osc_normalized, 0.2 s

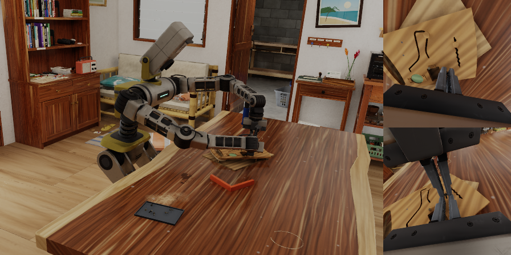R 546 115 59, -16 89 -43, 98 18 1, 10. L 543 134 77, 1 -8 -100, 98 18 0, 6. Base. Camera 888 -1469 669, -37 88 -31, 91 41 6

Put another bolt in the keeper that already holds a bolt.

[0.000, -0.006, 0.003, 0.000, 0.000, 0.000, 0.69, -0.003, -0.002, 0.002, 0.000, 0.001, -0.014, 1.00, 0.000, 0.000, 0.000]
